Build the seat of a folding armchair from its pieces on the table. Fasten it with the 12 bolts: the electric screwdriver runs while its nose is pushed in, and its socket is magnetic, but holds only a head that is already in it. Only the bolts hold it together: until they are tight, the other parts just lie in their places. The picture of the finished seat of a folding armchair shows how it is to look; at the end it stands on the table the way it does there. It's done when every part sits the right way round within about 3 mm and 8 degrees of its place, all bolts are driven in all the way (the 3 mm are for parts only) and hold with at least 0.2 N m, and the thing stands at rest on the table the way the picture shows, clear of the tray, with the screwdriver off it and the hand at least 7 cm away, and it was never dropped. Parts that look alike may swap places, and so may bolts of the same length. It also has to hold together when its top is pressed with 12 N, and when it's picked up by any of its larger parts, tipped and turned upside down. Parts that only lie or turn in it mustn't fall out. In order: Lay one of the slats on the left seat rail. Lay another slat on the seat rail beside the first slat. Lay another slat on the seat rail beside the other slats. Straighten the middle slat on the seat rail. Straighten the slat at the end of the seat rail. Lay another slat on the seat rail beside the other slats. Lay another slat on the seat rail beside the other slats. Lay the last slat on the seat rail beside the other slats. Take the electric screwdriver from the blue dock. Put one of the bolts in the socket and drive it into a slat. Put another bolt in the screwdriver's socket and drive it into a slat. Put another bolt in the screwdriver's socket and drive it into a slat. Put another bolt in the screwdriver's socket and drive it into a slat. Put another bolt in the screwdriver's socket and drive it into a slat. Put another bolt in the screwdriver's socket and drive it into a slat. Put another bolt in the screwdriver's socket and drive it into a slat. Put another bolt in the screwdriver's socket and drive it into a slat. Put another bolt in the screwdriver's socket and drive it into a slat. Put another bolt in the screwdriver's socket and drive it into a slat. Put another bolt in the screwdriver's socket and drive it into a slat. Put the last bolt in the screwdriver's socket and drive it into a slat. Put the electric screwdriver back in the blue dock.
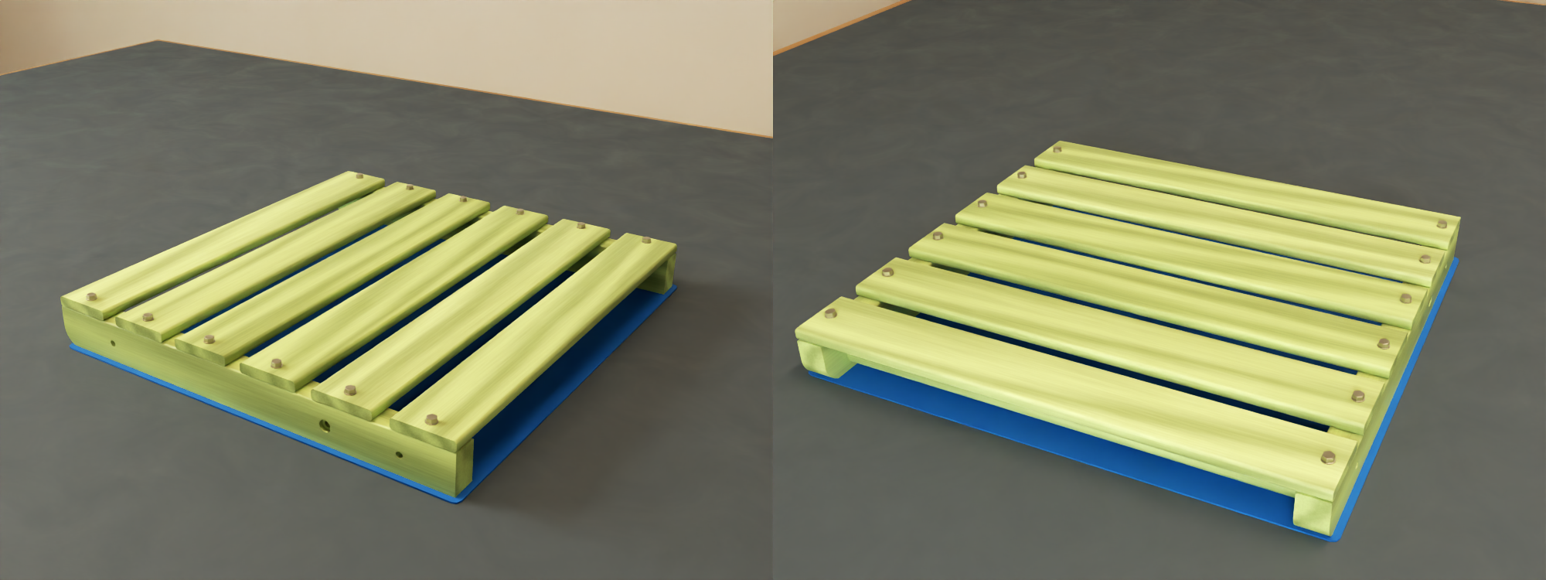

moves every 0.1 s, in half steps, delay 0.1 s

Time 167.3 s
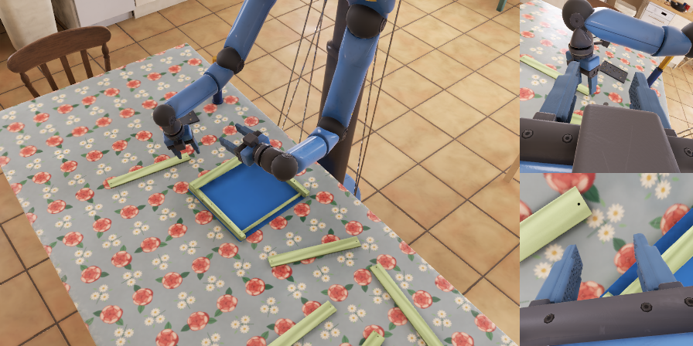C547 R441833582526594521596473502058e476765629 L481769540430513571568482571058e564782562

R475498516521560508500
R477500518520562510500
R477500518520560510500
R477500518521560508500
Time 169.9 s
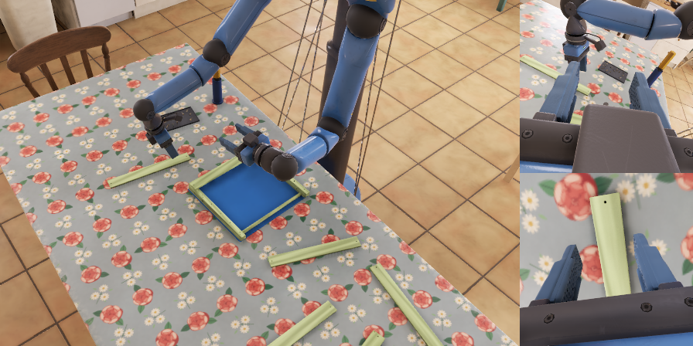C547 R422838585518598511550500413058e468760630 L481769540430513571568482571058e564782562

R450540470479502534500
R467540480486502525500
R483536490493502512500
R494528495496500505500
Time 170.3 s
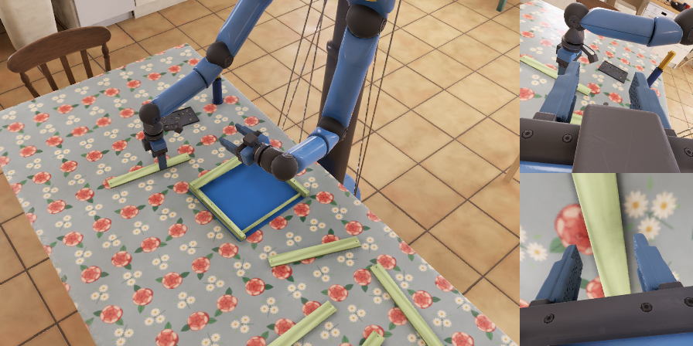C547 R414846580500600501549500413058e469761630 L481769540430513571568482571058e564782562

R498520499
R500514500
R500508500
R500506500
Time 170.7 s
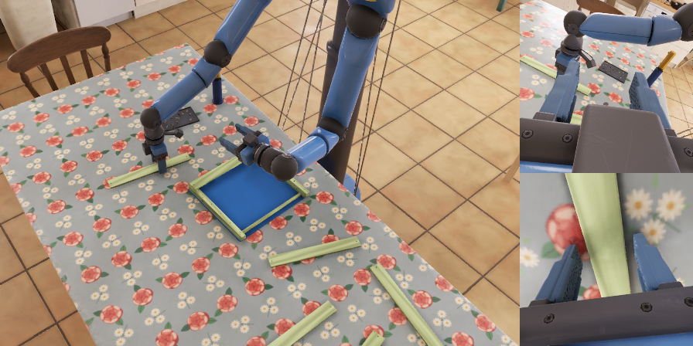C547 R414850580500600500549500413058e467759629 L481769540430513571568482571058e564782562

R500504500
R500502500500500500467
hold
hold
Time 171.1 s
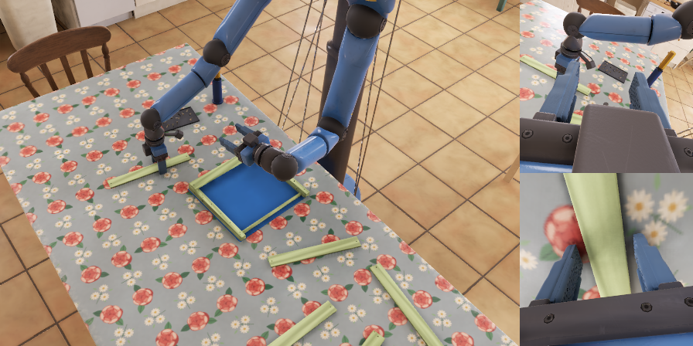C547 R414851580500600500549500413058e467758629 L481769540430513571568482571058e564782562

hold
hold
hold
hold
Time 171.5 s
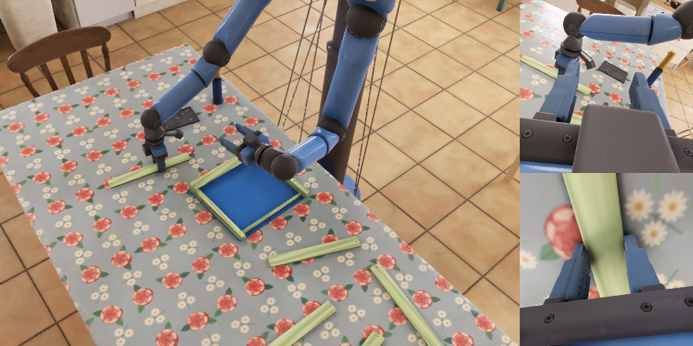C547 R414851580500600500549500413039e467758629 L481769540430513571568482571058e564782562

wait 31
R500494500
R502478501
R504456501499498502500
R511434498494494501500
R519418494487486498500
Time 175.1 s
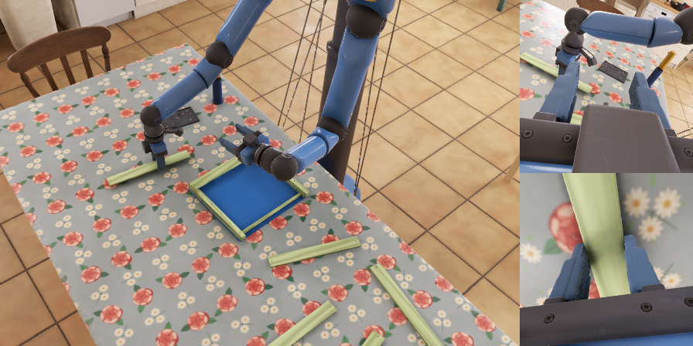C547 R414846580499600499549500413039e470763632 L481769539430513571568482571058e564782562

R530416487479472494500
R540420480470460493500
R547422478465454494500
R550420477463452492500
